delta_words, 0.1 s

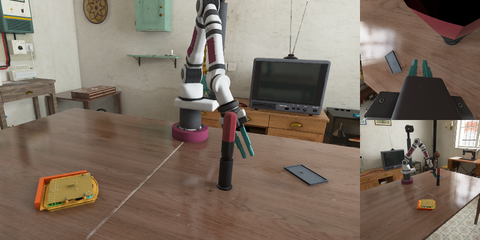R 224 332 711, 41 88 -22, -86 46 22, 13. Camera 416, 1 30 95, 100 -2 0

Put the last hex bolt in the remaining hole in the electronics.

R right 42 away 3 tipnear 2 ccw 12 tipleft 5
